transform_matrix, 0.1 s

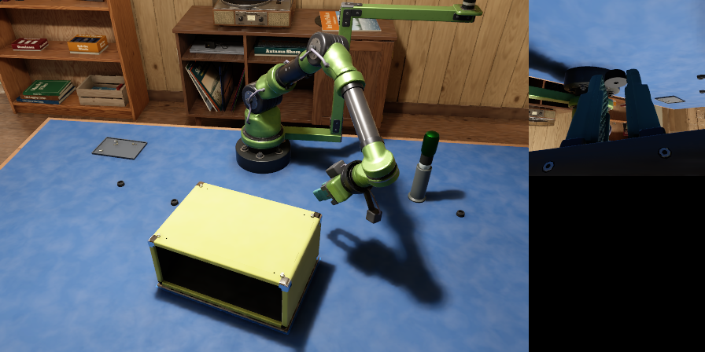R 312 188 137, -51 -46 -73, 77 -62 -15, 20. Camera 1140 166 814, -78 -11 -61, -13 99 -1
matrix: 0.381 0.770 -0.512 0.312 0.637 -0.620 -0.458 0.188 -0.670 -0.151 -0.727 0.137; gripper: 0.020

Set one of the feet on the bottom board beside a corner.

matrix: -0.012 0.893 -0.449 0.310 0.711 -0.308 -0.632 0.146 -0.703 -0.327 -0.632 0.162; gripper: 0.018
